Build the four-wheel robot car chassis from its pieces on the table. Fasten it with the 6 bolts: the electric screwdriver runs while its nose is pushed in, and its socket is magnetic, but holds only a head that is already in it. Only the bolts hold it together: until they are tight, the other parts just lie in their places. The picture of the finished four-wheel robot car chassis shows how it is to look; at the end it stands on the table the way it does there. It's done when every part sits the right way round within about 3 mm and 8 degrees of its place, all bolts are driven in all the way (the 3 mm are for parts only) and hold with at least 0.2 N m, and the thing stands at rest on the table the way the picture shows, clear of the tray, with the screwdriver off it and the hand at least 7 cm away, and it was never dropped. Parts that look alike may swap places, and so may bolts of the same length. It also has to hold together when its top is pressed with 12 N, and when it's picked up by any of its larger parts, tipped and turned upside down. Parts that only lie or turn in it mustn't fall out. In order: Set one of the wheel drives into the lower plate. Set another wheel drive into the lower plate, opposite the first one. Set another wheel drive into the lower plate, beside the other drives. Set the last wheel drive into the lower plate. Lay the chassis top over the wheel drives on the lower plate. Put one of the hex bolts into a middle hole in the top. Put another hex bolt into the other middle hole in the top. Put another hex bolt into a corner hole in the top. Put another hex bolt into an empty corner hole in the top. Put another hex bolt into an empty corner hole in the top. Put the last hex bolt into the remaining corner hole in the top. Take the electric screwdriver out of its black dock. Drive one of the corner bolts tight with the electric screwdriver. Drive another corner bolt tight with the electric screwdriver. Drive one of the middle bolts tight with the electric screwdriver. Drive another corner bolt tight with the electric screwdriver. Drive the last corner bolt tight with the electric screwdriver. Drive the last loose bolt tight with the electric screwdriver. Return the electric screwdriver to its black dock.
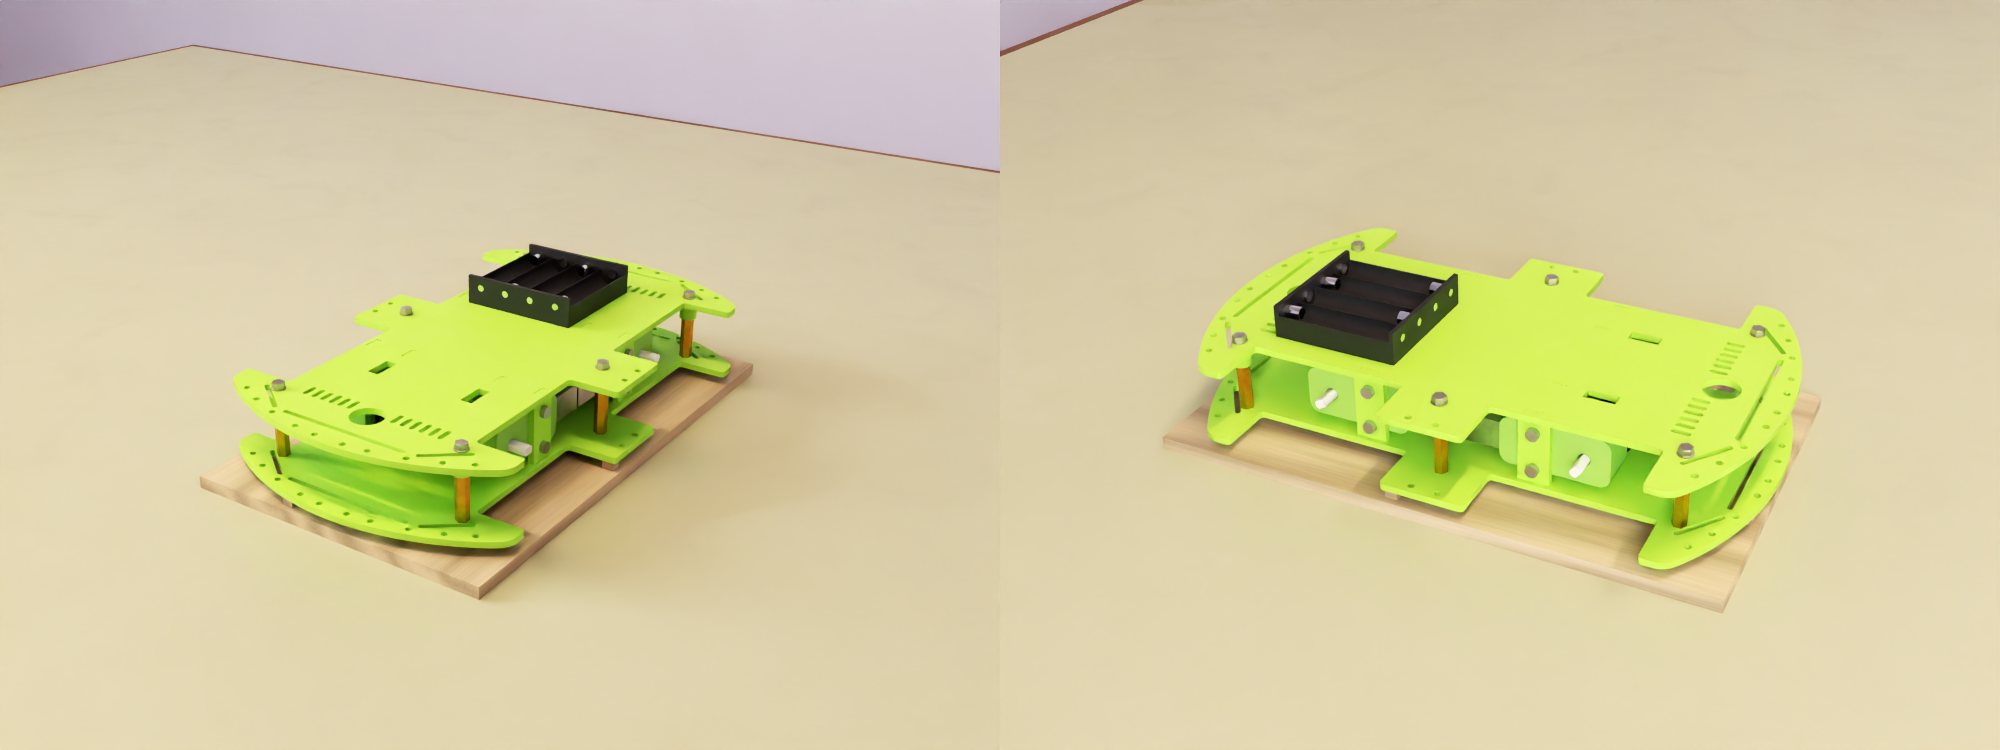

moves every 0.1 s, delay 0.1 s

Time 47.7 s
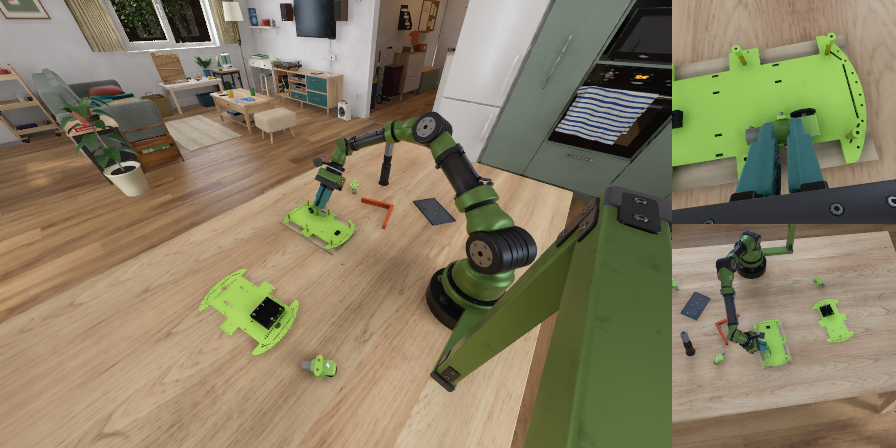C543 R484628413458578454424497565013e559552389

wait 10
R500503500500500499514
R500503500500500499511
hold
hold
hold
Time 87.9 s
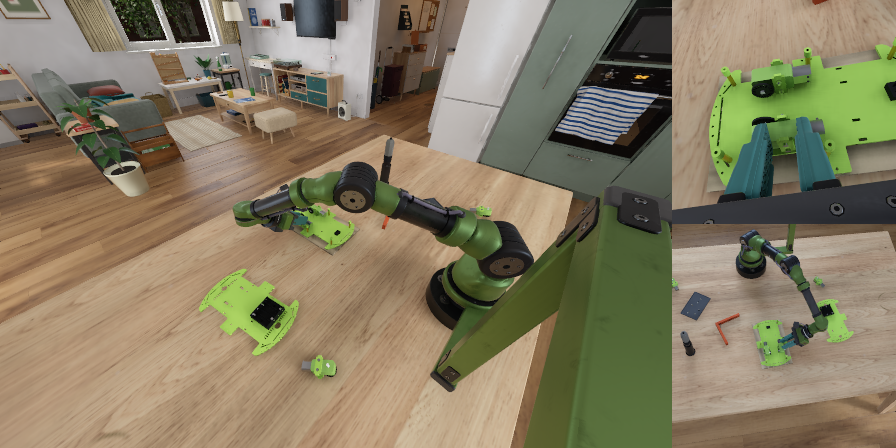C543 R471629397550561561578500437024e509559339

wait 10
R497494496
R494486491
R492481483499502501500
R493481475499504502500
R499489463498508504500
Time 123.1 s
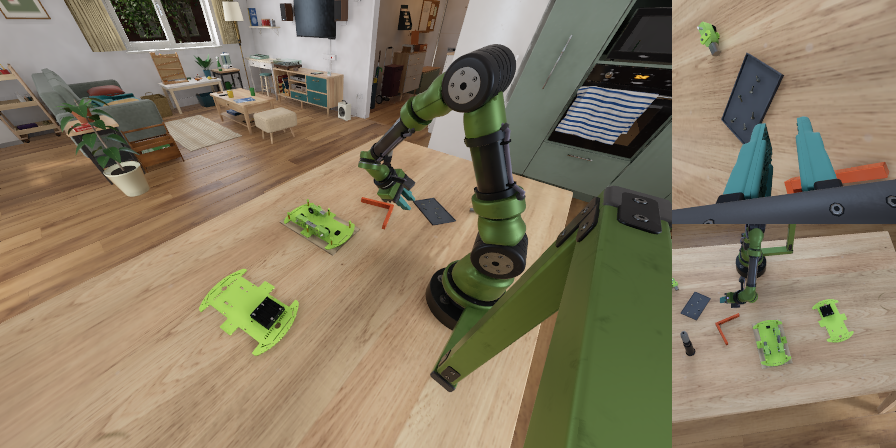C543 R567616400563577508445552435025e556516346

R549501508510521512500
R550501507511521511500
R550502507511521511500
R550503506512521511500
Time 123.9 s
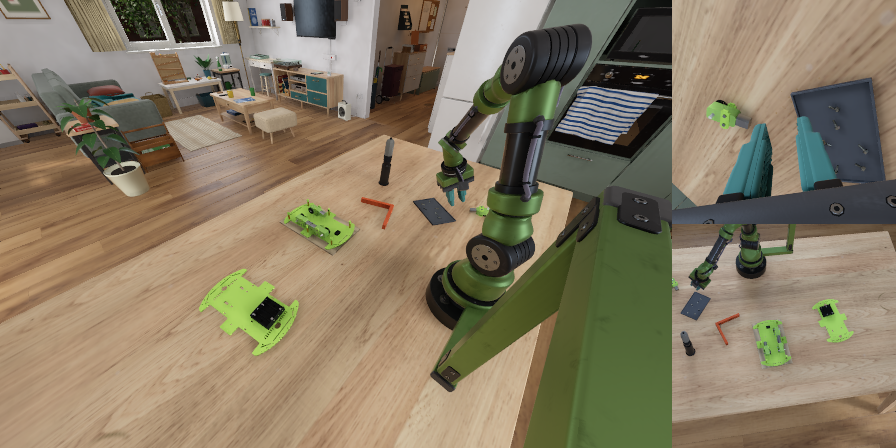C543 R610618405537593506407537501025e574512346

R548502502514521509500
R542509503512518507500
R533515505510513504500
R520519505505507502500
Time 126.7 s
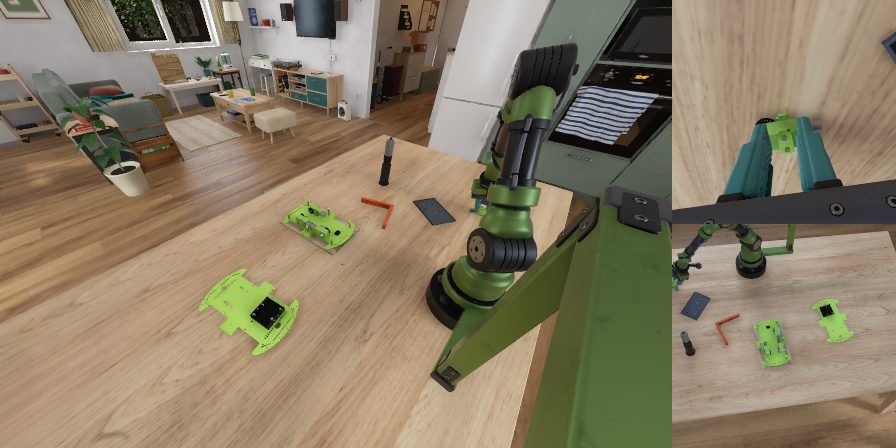C543 R635632408528595515410520539025e586518361

R502505501
hold
R500501500
R500500500500500500475
hold
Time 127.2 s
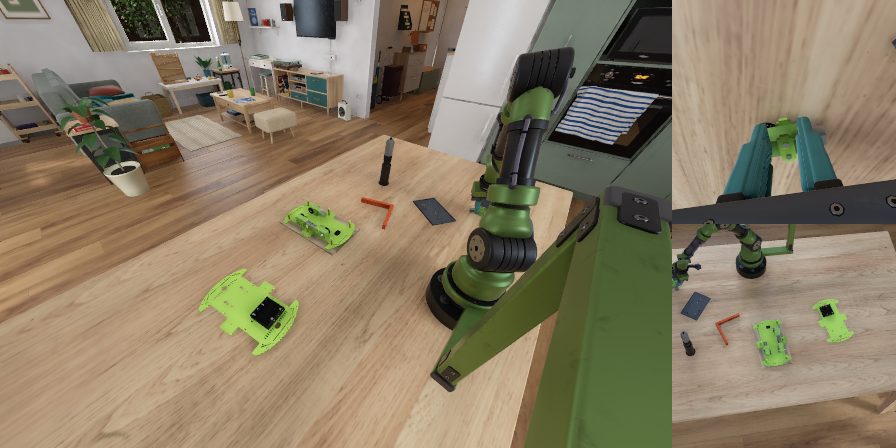C543 R636633408528595515410521539025e586519362

hold
hold
hold
hold
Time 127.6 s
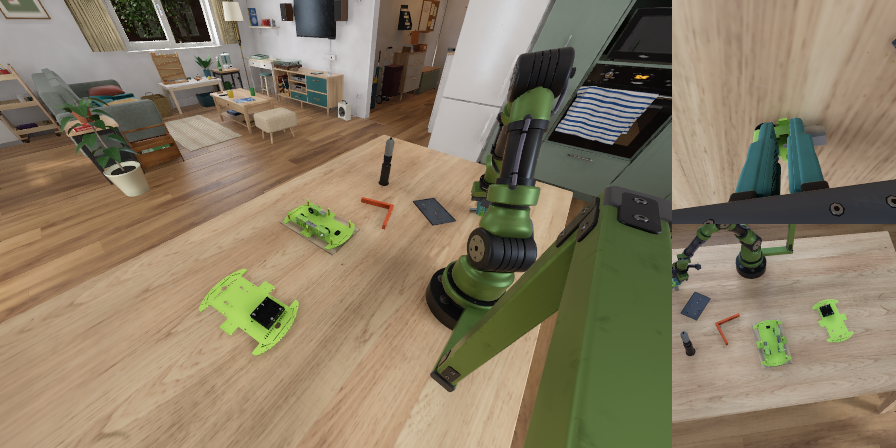C543 R636633408528595515410521539013e586519362

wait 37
R500492500
R499482500
R488477499498501503500
R473477497495502507500
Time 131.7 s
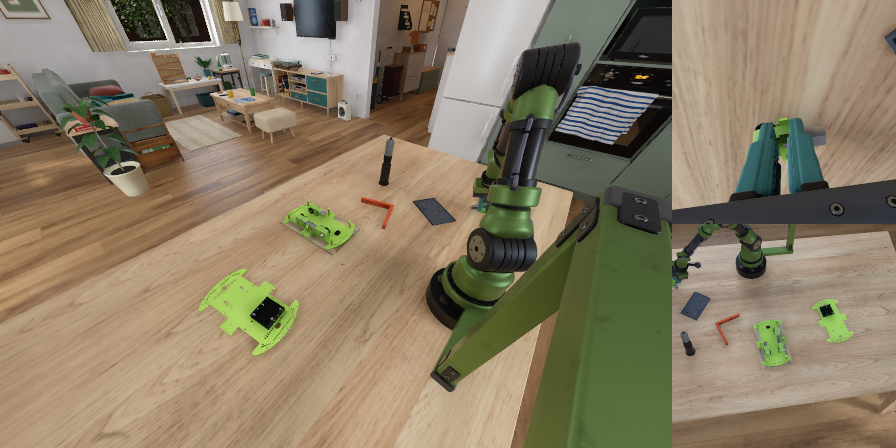C543 R634627408527595514410519539013e585516358

R458483495493503510500
R448491492492503512500
R444495490492504513500
R443495489492504513500
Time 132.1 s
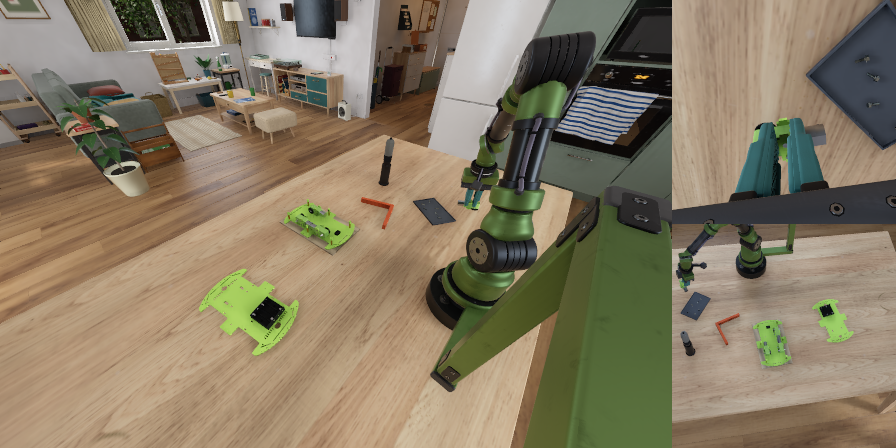C543 R617622406513599505410510541013e581514353

R443493491490505512500
R443492492489505510500
R442492493488505509500
R442493493489505510500
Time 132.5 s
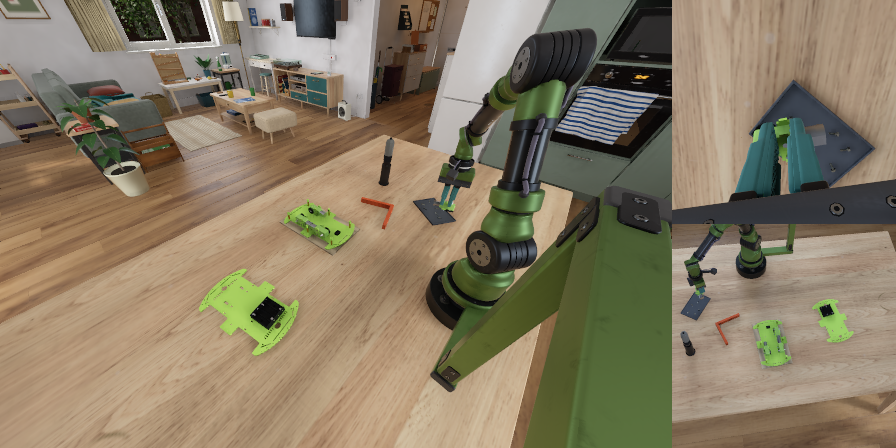C543 R589619402495599488412501548013e577513350

R443494492490505511500
R443495492491504513500
R441497494491503515500
R441497497490503517500
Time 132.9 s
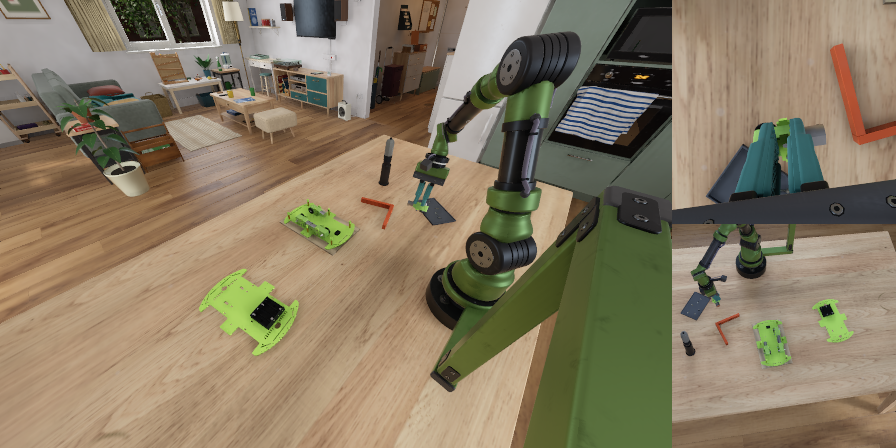C543 R564617400476594476416492553013e574514353

R441495500488504518500
R443493503486505518500
R445494506485503516500
R447495508486501514500
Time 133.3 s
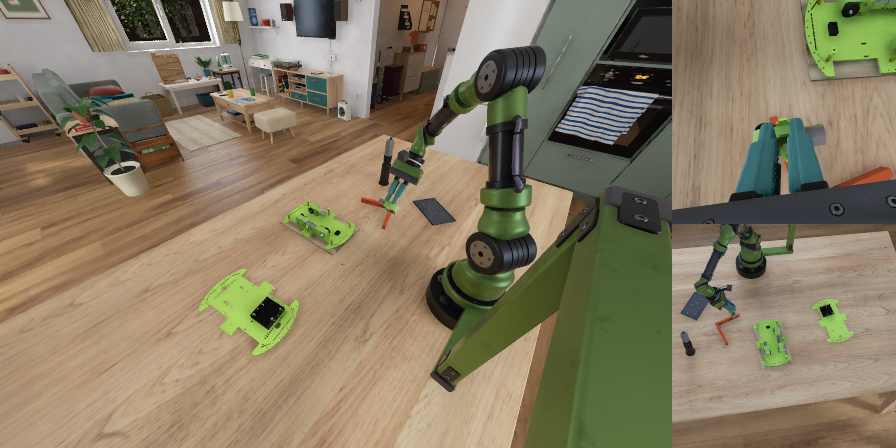C543 R540614401453579460422483560013e570520363

R447497506485499511500
R446498502483498510500
R445501496481498511500
R446503492480498513500
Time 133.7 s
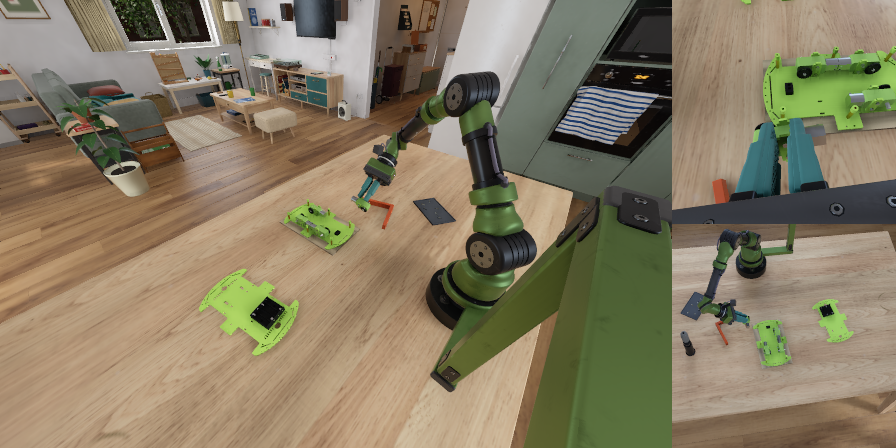C543 R516613402443558442423485562013e564532376

R455512491483499512500
R466521491488500509500
R480525494494501505500
R491525498
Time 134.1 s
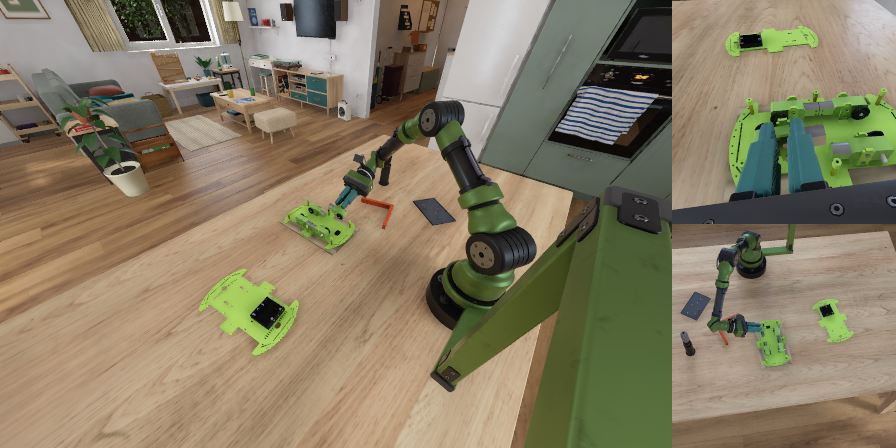C543 R501620399437538432424487563013e559546386

R498517501500500500500
R500507501
R501501500
hold
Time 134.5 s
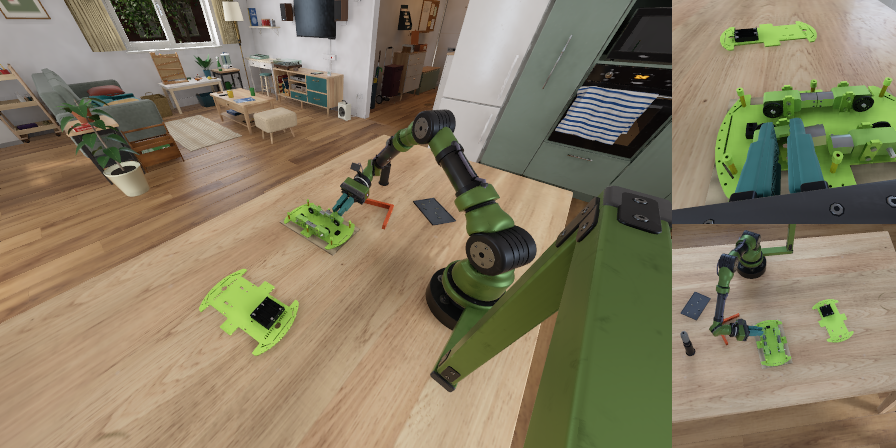C543 R501625399437538432424487563013e558549387

hold
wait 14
R499501501
R498503501
R498503501
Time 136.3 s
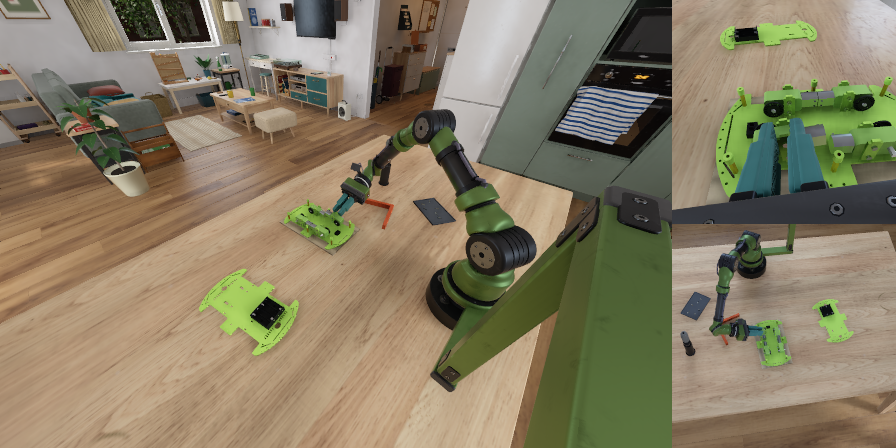C543 R500625399437538432424487563013e558549387

R499503502
R499503502
R499503502
R499502502
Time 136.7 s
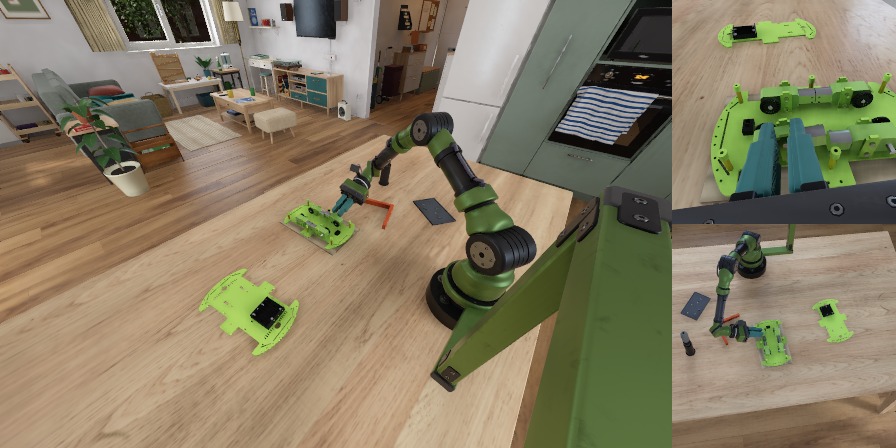C543 R500627400437538432424487563013e558551388

R499502501
hold
hold
R500502499501500500500
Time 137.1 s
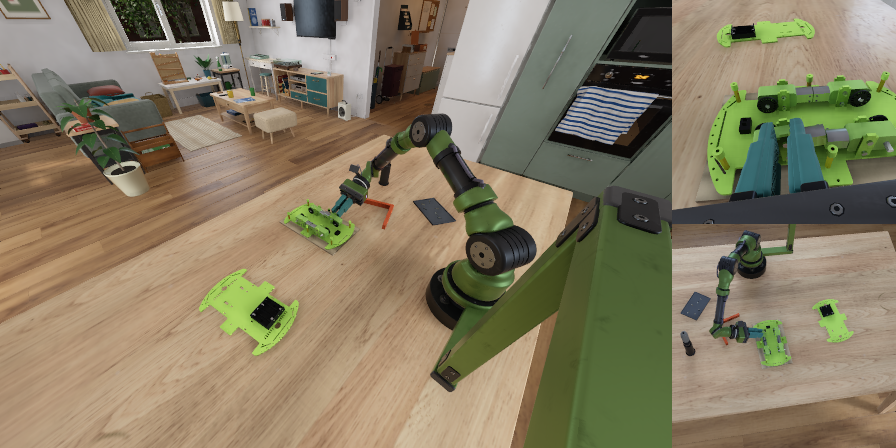C543 R500627400437537432424487563013e558551388

R499502498
hold
hold
R500502499
R499502498
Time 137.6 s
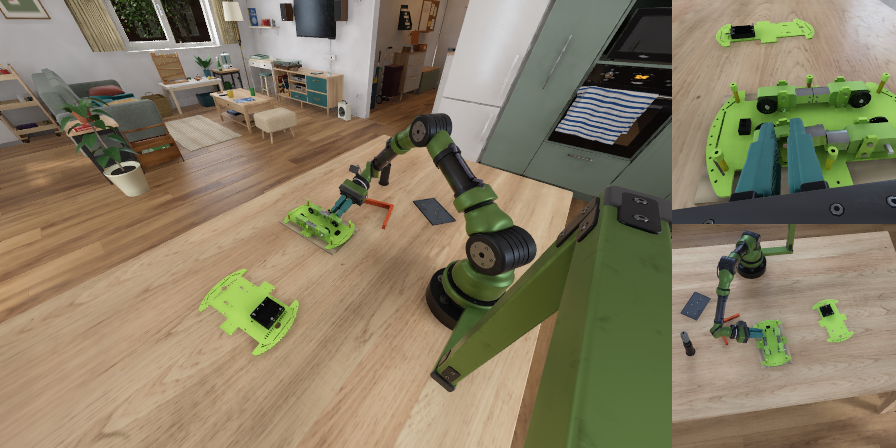C543 R499627400437537432424486563013e557551388

R500502499499500501500
R501502500497500502500
R502502501495499503500
R502503501495499504500
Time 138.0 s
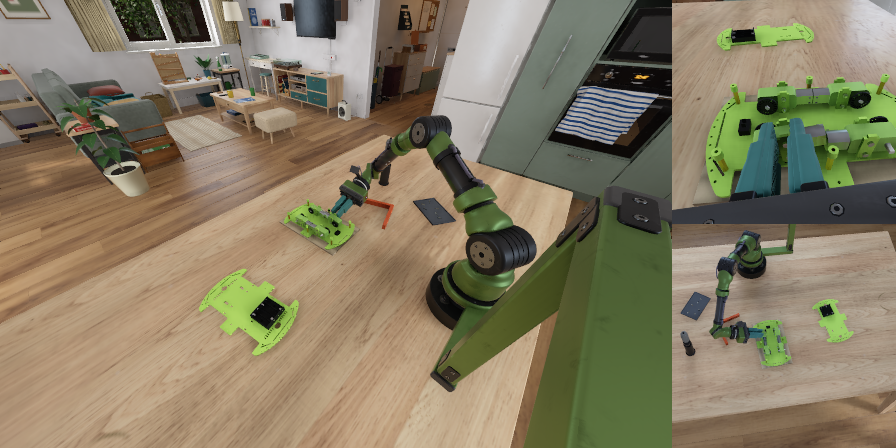C543 R499627400436532430424486564013e558554390

R502502501496499503500
R502502501497499502500
hold
R502502500
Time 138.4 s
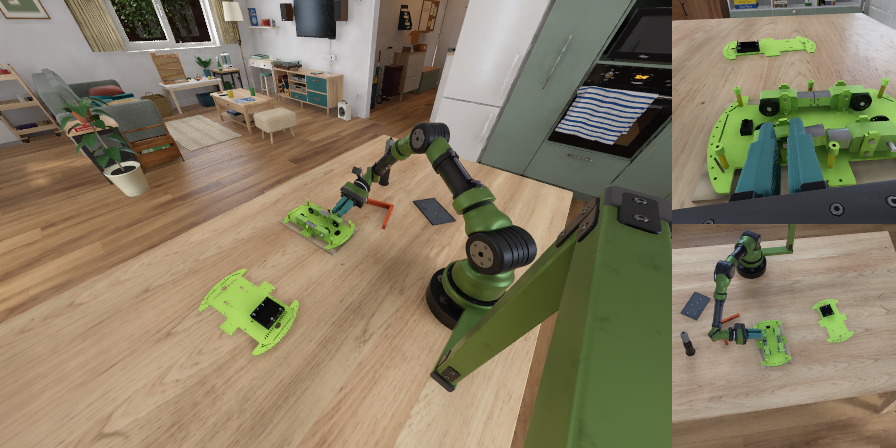C543 R500628400435526428424486563013e560558392

hold
R502501500500500500500
R501500500499500499500
R501500500498500496500
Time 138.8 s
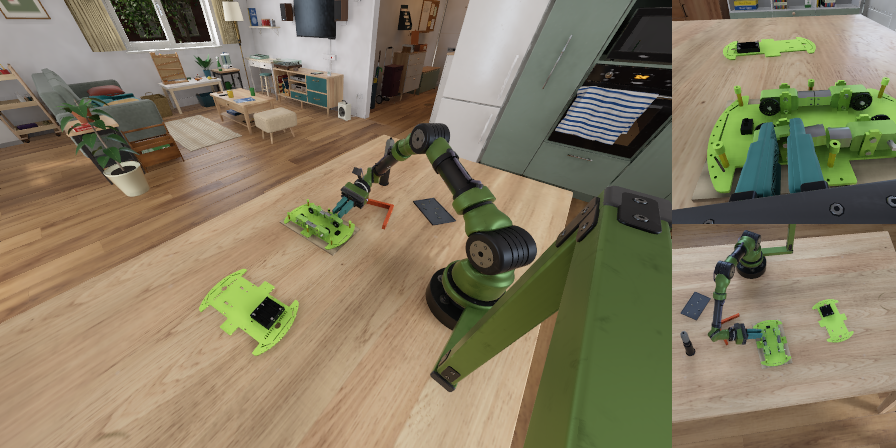C543 R500628400435526428424486564013e560558392

R500500500497499495500
R500501500496499495500
R499501500496500495500
R499501500496500495500
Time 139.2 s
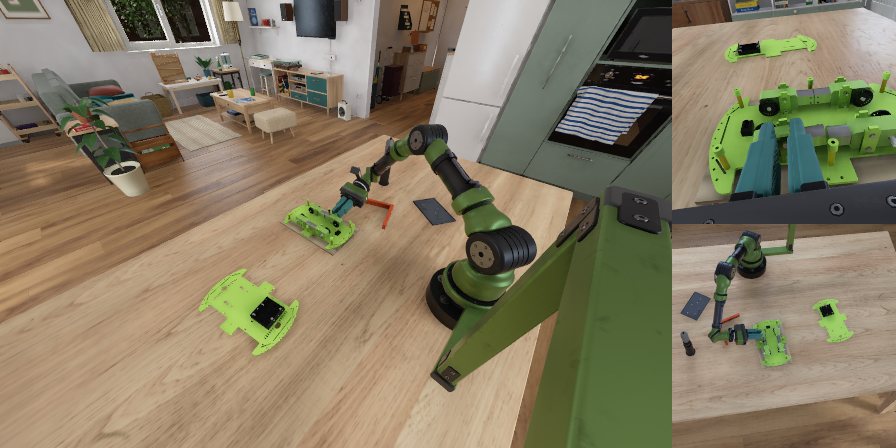C543 R500628401437526427424494564013e559558392

R499500500497499496500
R499500501498499497500
R499501501499500498500
hold
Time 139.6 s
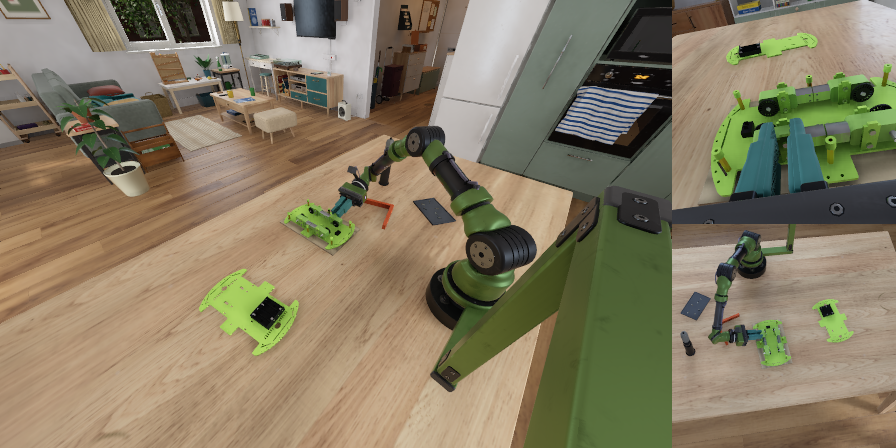C543 R499628401439527426423500564013e557560392

R500501500
hold
R500501500500500500500
hold
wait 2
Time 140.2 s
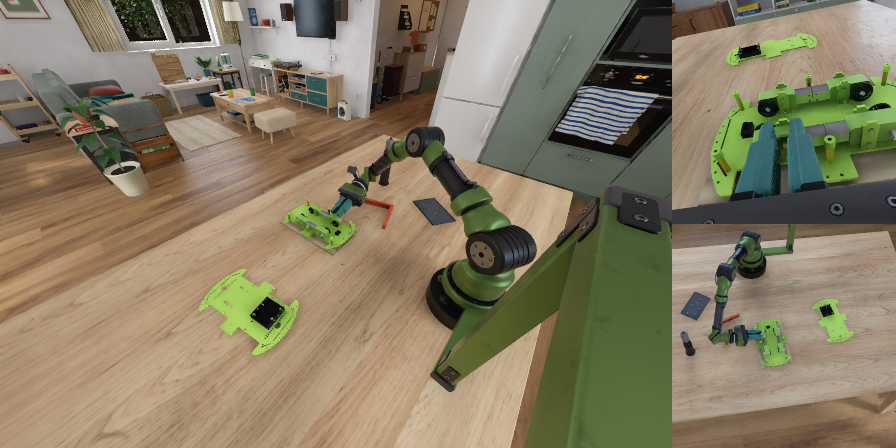C543 R499628401438526426423500564013e558560392

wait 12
R500501500501500500514
R500501500501500500511
hold
hold
hold
hold
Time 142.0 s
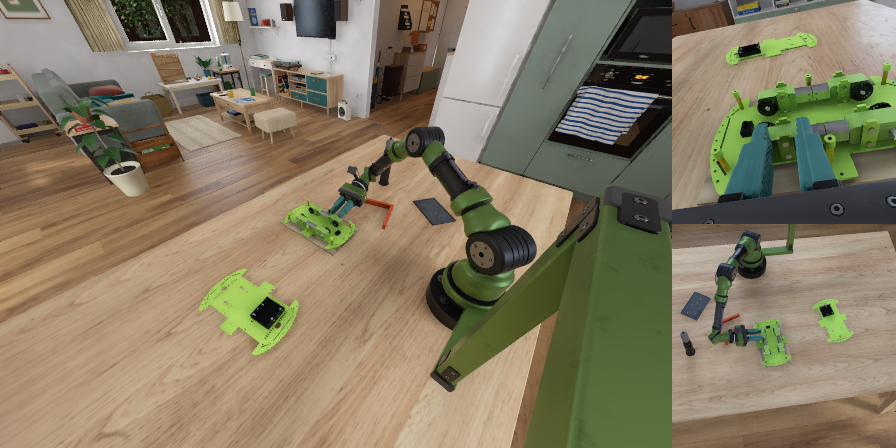C543 R499629401438527426423500564024e558560392

hold
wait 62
R503497503
R508492509
R508484511502500498500
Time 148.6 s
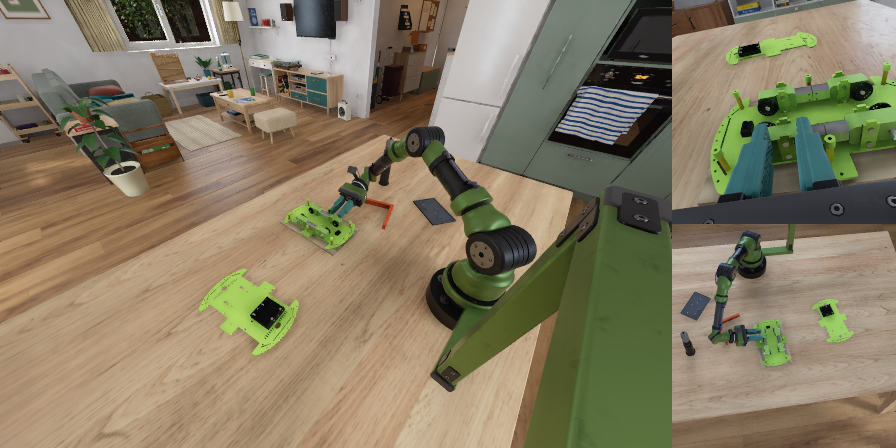C543 R500628402438527426423500564024e559559392

R504475508505499496500
R494472496509497493510
R482478479512495488500
R473486466514495486525
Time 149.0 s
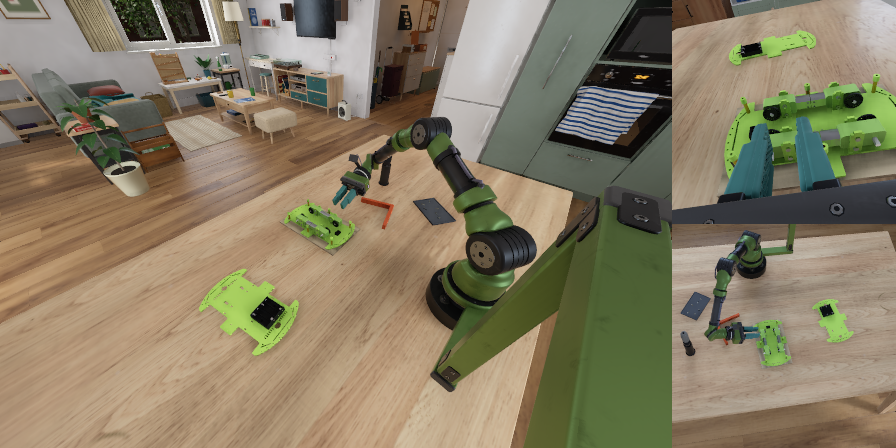C543 R501619404441536427422500563024e558551388

R471492461514495487500
R472496460514495487526
R472499460514496487500
R473500459514496488513
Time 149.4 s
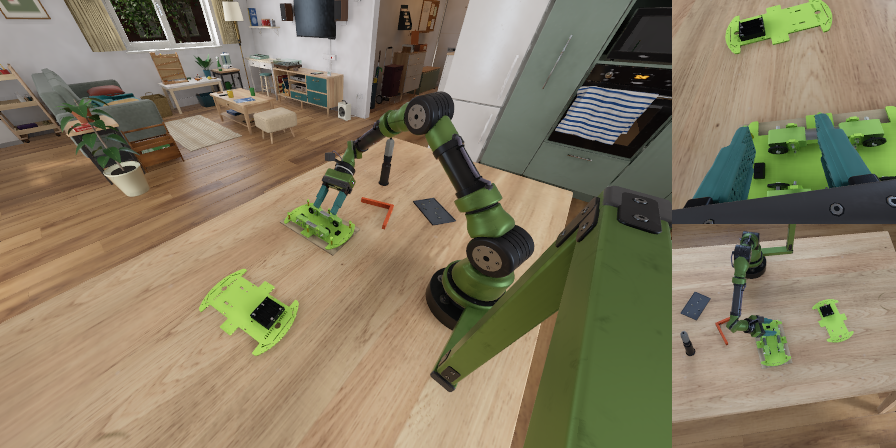C543 R487615386459563435418505556063e544533368

R473501457514496489500
R475501457514497490504
R477501457514498490500
R480500457514498490500
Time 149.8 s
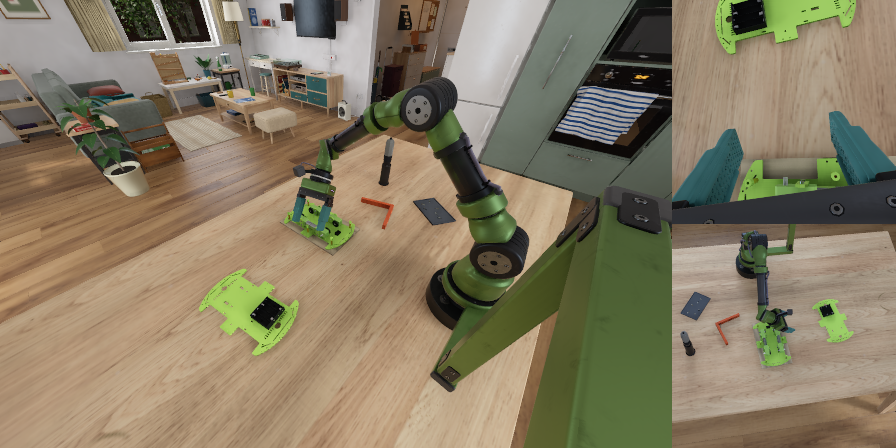C543 R477615370472579446416507554080e539528355

R481500456514498491500
R482501455514498492500
R482502454514498492500
R483503454514499493500
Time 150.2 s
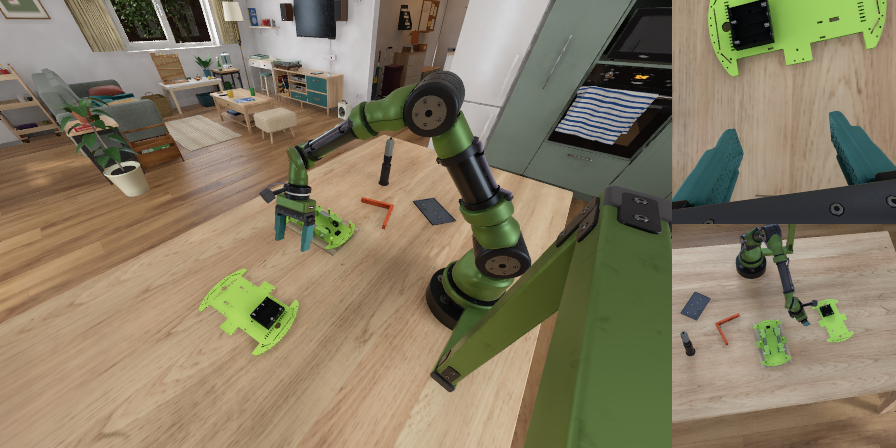C543 R467615349487593465415508553080e534524335

R485504454514500494500
R486504453514500494500
R487504452514500494500
R488509457513500496500
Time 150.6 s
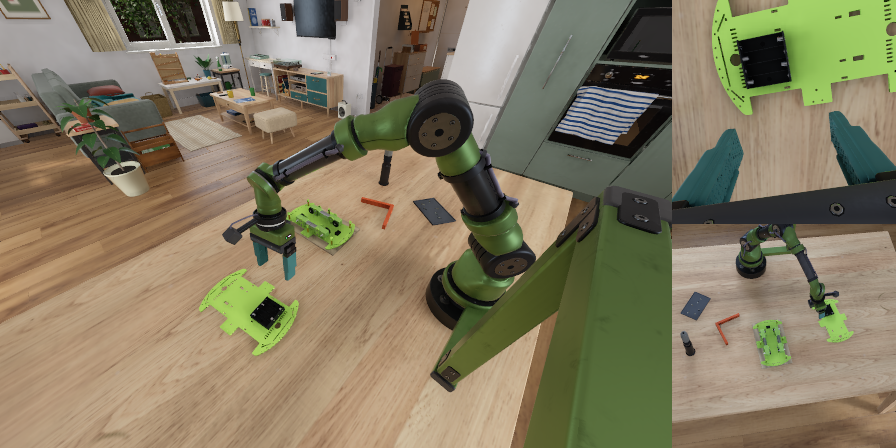C543 R460617329497599485416505553080e529526320

R490517465511500497500e488514476
R493523478507500498500e488513490
R497524490e490510502
R499518498
